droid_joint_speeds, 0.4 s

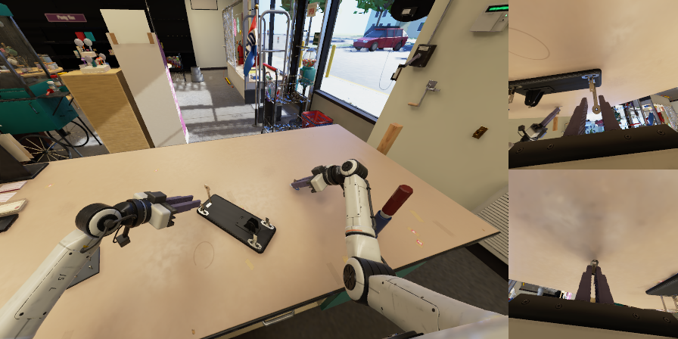R joints 29 8 26 78 31 -82 124, 627 -333 39, 60 36 -71, -51 86 0, 8. L joints 27 32 -31 102 -125 55 164, 578 91 105, 55 -59 -59, 73 68 0, 28. Torso joints 349. Base. Head -14 40. Camera 153 -21 568, 75 -19 -64, -25 -97 0

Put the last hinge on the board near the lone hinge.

[0.14, 0.06, -0.07, 0.27, -0.01, -0.33, 0.26, 1.00, 0.00, 0.00, 0.00, 0.00, 0.00, 0.00, 0.00, 0.78, -0.001, 0.000, 0.000, 0.000, 0.00, 0.00]
